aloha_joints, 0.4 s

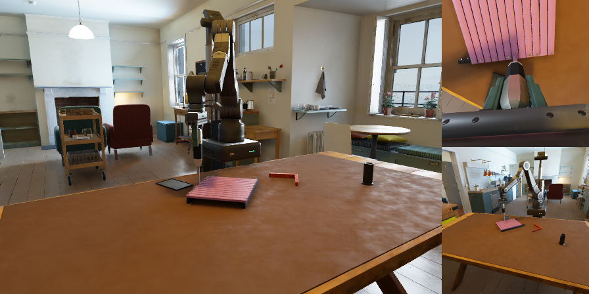R joints 41 40 84 0 56 -83, 403 -386 210, 1 -1 -100, 67 -75 1, 33. Torso joints 490. Base. Camera 1463 -921 415, -84 51 -19, 52 85 -1
[0.715, 0.693, 1.460, 0.000, 0.984, -1.443, 0.30, 0.490, 0.000, 0.000, 0.000]

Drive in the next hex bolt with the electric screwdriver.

[0.715, 0.698, 1.457, 0.002, 0.986, -1.443, 0.00, 0.490, 0.000, 0.000, 0.000]
